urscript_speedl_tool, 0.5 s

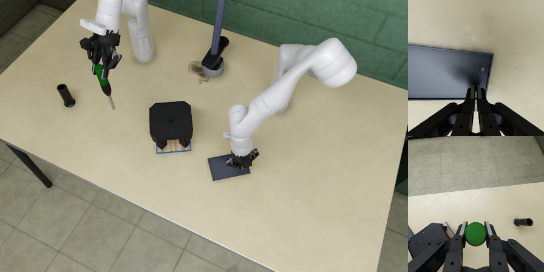R -336 880 790, -28 85 -46, -85 1 53, 31. L 152 1193 600, 12 99 2, 94 -12 32, 2. Camera 1987, 0 85 52, 100 -1 0

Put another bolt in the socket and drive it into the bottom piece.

speedl(in_tool([0.000, 0.000, 0.000, 0.00, 0.00, 0.00]), a=5) # right
rq_move(255) # right
speedl(in_tool([0.001, -0.001, 0.001, 0.00, 0.00, 0.00]), a=5) # left
rq_move(225) # left
